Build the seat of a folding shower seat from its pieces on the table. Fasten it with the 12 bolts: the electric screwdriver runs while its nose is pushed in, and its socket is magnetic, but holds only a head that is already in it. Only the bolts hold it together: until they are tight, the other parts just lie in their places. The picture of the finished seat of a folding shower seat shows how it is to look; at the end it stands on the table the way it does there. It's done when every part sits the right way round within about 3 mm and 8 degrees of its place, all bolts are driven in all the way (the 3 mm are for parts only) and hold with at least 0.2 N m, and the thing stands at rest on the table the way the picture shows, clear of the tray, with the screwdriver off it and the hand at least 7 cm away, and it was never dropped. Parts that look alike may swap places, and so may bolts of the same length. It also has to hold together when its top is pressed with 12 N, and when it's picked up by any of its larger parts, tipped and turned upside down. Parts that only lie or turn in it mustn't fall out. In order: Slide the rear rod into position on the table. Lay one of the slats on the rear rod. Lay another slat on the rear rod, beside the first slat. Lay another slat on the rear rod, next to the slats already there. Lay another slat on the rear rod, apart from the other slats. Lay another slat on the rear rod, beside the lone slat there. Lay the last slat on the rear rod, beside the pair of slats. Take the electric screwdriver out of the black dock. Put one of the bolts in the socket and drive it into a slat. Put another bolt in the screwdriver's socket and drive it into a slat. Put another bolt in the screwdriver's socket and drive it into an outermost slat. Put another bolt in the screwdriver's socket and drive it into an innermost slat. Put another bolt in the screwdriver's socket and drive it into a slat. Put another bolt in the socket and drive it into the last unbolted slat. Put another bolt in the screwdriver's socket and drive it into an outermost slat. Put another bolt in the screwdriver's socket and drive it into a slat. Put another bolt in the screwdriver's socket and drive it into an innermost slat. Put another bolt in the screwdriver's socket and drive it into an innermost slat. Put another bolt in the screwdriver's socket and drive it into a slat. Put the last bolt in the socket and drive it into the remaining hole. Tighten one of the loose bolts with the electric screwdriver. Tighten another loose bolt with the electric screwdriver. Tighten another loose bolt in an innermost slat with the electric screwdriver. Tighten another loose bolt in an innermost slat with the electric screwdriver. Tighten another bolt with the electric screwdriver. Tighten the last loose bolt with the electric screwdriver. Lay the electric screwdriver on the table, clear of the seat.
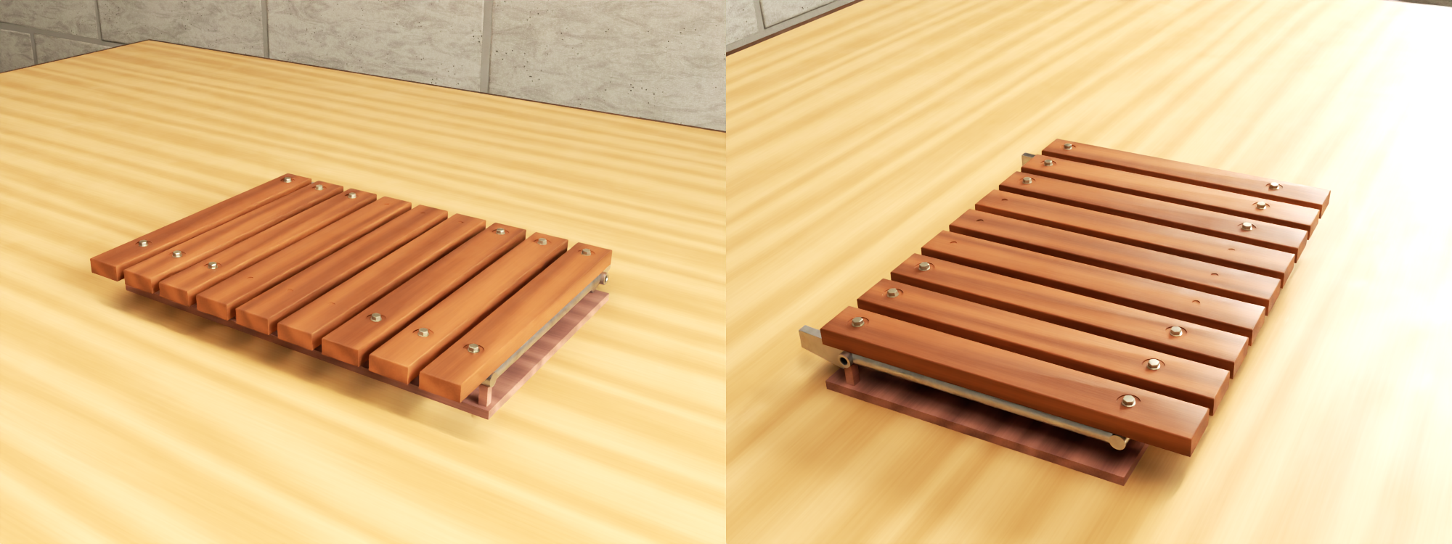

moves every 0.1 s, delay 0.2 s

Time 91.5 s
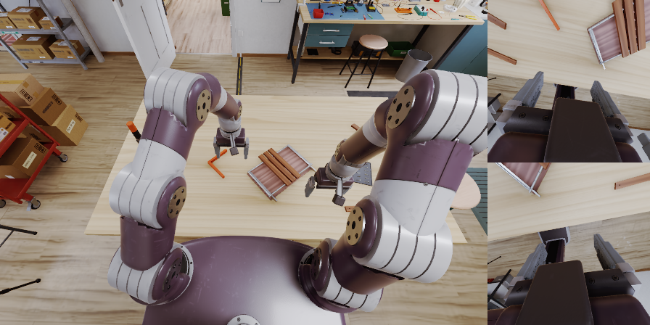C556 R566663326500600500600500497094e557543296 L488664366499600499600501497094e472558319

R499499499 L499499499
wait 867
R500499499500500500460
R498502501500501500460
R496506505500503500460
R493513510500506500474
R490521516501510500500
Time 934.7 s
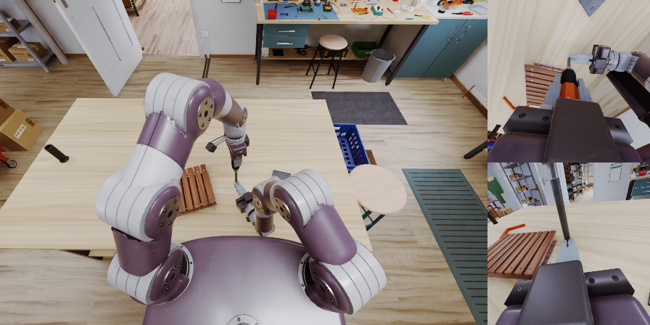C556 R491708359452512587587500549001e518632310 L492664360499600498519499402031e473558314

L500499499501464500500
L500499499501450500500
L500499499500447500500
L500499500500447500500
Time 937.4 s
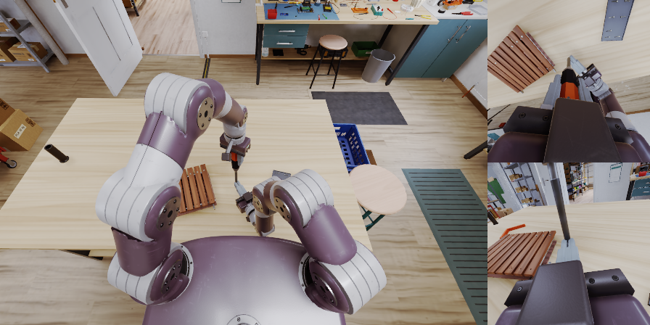C556 R491707359452511587587500549001e519632310 L492664360499600499589500454031e473558314

L500497499
hold
hold
hold
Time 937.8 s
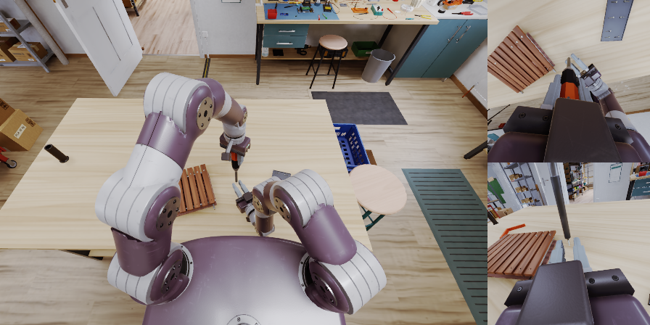C556 R491708359452512587587500549020e519632310 L492664360499600499589500454031e473558314

hold
R501499497
R503498494
R507498492500500499500 L500497499
R511499491499501498492 L499495499
R517502496498503495500 L493494500500498500500
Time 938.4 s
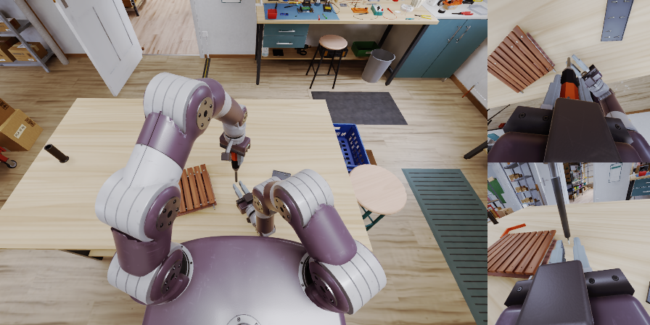C556 R492707358452512587587500549020e519632309 L492664360499600499589500454031e473558314

R524504503497505492500 L485495500500496500500
R528507514495507488500 L476497501500494500500
R532511525492508484500 L467500502500492500500
R535513530490507482500 L460503503500490500500
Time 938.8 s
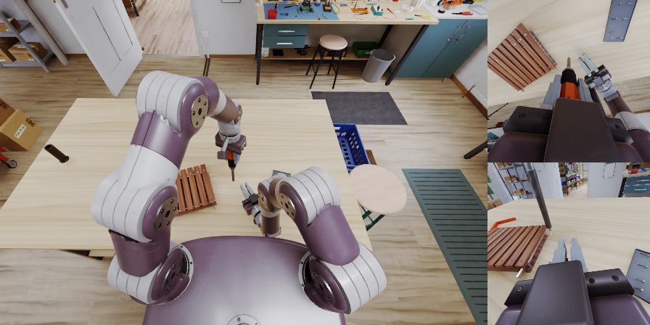C556 R502710359460522589590491543012e523628312 L485662361500600499591500459031e469556314

R538513531488506481500 L456506505500489501500
R540514529486504479500 L454507505500489501500
R541515527483503478500 L453507504500489500500
R539513525481500478500 L453506503500488501500
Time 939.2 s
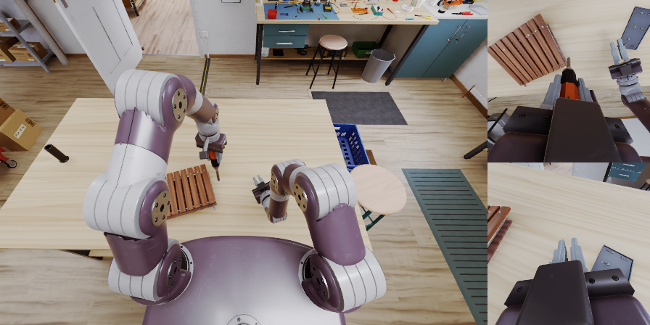C556 R519716373477547585588472539012e533620320 L466665363500600498597500474031e460557316

R537511522478497478500 L453506504500488501500
R534507518476493480500 L454507504500489501500
R531504514475490482500 L455507504500489501500
R527499510476489485500 L459506503501490501500
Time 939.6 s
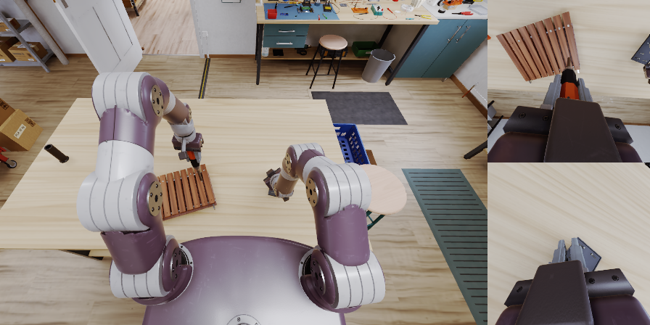C556 R534721382492572568576460551012e539613326 L448669365501600498600499490031e451559318

R520495506478489490500 L464503503501492500500
R519493503480489492500e509489519 L467502502500492500500
R520491503479487492500 L464504503500491501500e480511506
R518491502477485495500 L459506504500491501500
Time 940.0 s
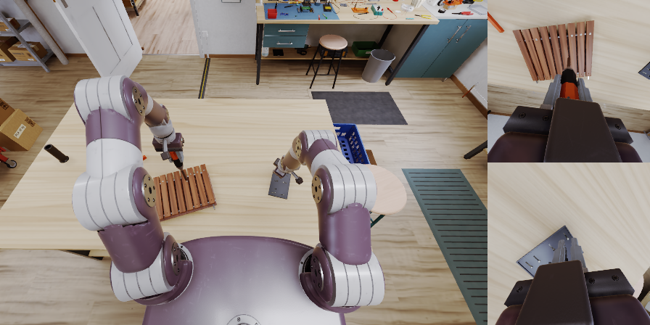C556 R545721386498592539558469575012e546606331 L431672367501600499600499504031e441563320

R512494501479486498500 L456507503500491501500
R509497501484489498500 L455505504501491501500
R505506499489492499500 L456507503501492500500
R503512499494496500500 L457508503500492500500
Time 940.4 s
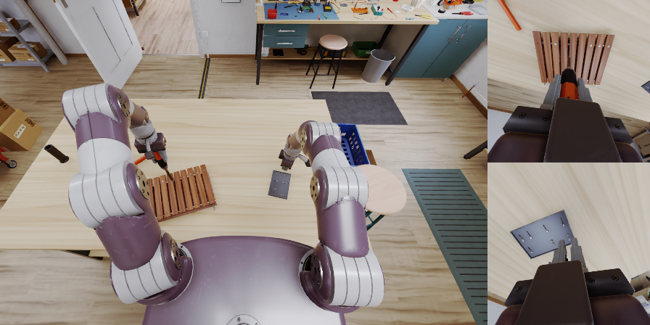C556 R552719387500600505537495593012e550608338 L410676369501600498598500520031e428570322

R502513499 L463509503500493501500
R501510499 L471508503501495501500
R500505498 L482506502
L492503501501499501500
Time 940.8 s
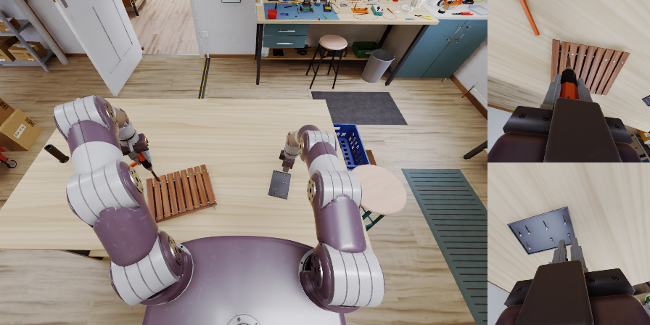C556 R553724387500600500533500594012e551616338 L394681371501600498595499530031e419579324

R501499499 L498501500
hold
hold
hold
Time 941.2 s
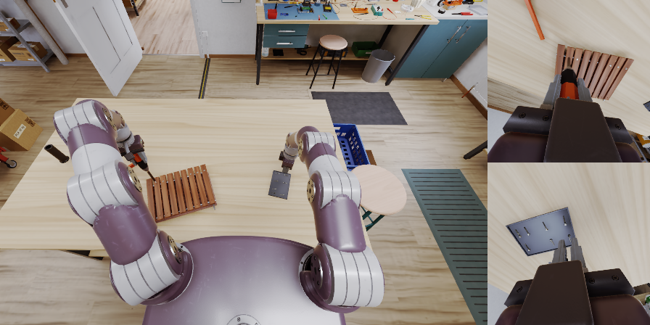C556 R553724387500600500534500594012e551616338 L391682371501600499595500531031e417581324

hold
hold
hold
hold
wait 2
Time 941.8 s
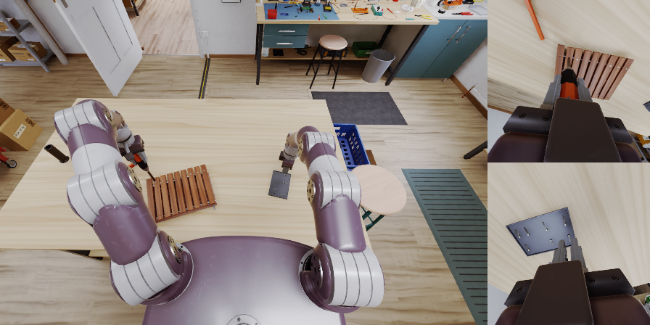C556 R553724387500600500534500594012e551616338 L391682371501600499595500531031e417581324

hold
hold
hold
hold
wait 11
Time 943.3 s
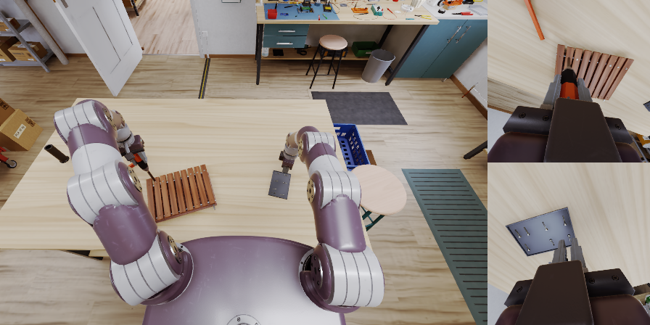C556 R553724387500600500534500594012e551616338 L391682371501600499595500531031e417581324

hold
hold
hold
hold
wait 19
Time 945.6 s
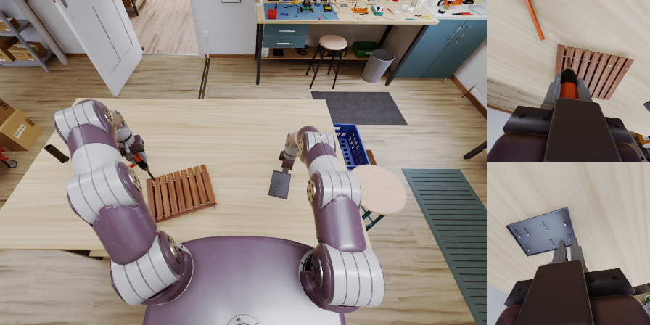C556 R553724387500600500534500594012e551616338 L391682371501600499595500531031e417581324

hold
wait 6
R501500498500499500496
R503504498499499498500
R507509497498500495500
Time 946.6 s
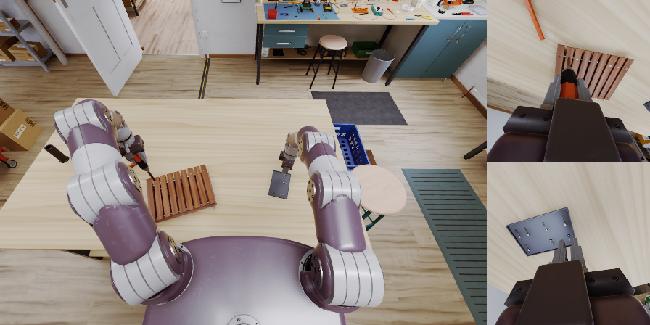C556 R553724387500600500533500594012e551616338 L391682371501600499595500531031e417581324

R510514495497500491500
R512518495497500489500
R509516496498500491500
R505512497499500495500
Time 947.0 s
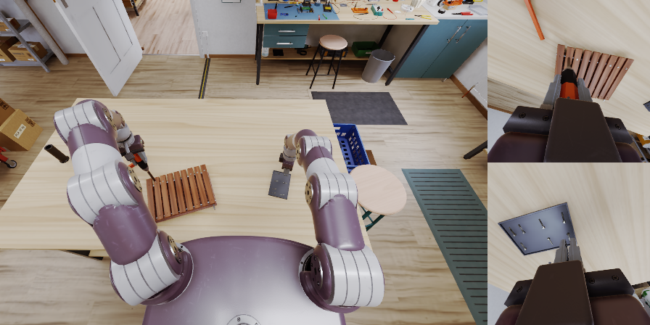C556 R556730386510599496533501594007e549625338 L391682371501600499595500531031e417581324

R502508497
R501506498
R500505499
R500503499
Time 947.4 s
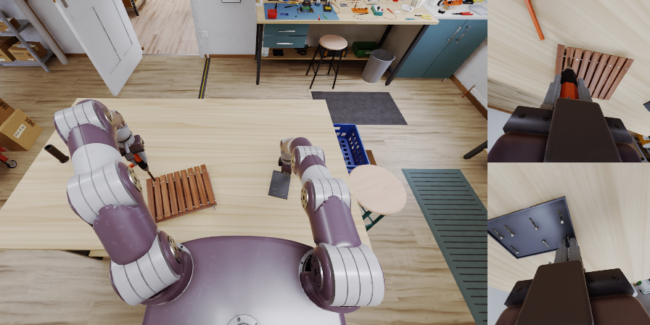C556 R558735385516599494533500594007e548632337 L391682371501600499595500531031e417581324

R500503499
hold
hold
hold
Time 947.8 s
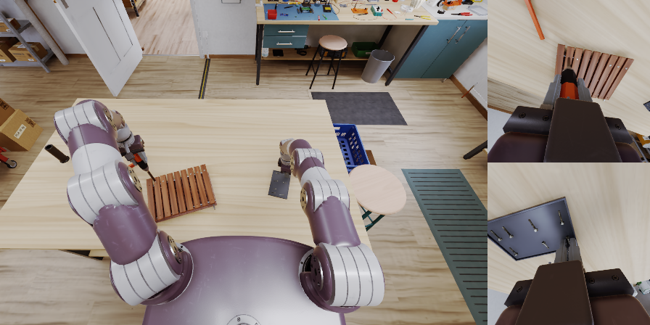C556 R557736385516598494533500594006e548633337 L391682372501600499595500531031e417581325

hold
hold
hold
hold
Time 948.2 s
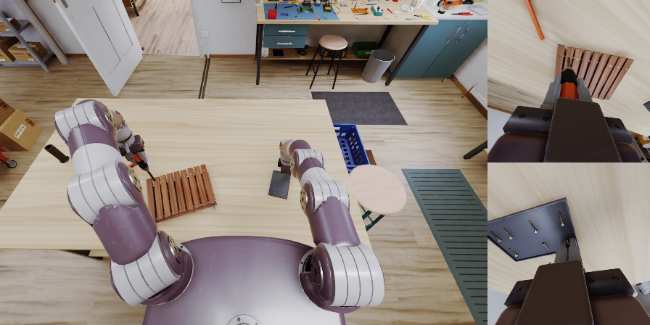C556 R557736385516598494533500594006e548633337 L391682372501600499595500531031e417581325

hold
R501500499500500500494
hold
hold
hold
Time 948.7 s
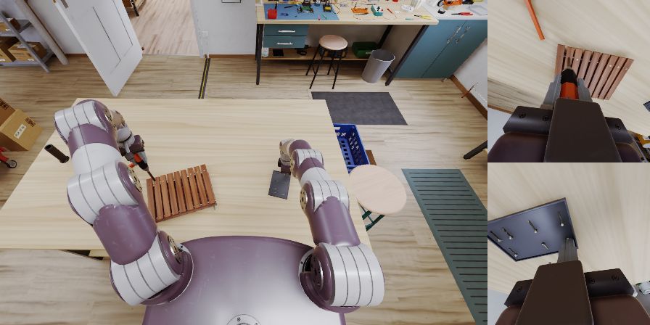C556 R557736385516598494533500594000e548634336 L391682371501600499595500531031e417581324

hold
hold
hold
R501499499
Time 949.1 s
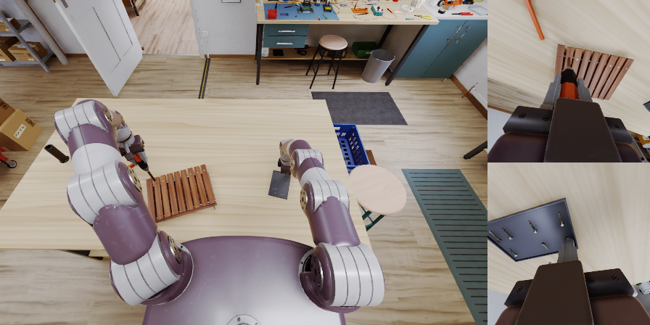C556 R557736385516598494533500594000e548633336 L391682371501600499595500531031e417581324

R501497499
R499496497
R497495495
R496498494
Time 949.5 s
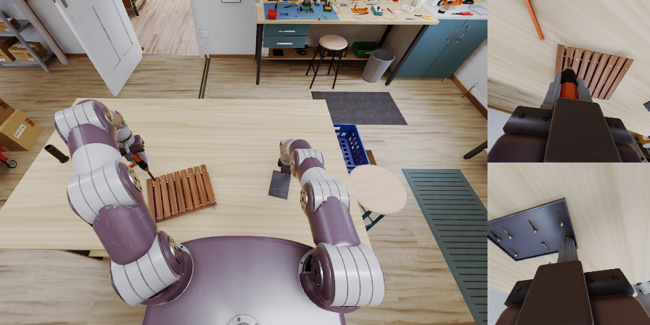C556 R557736385516598494533500594000e548632337 L391682371501600499595500531031e417581324

R495500496
R497502497
R500503497
R501503497
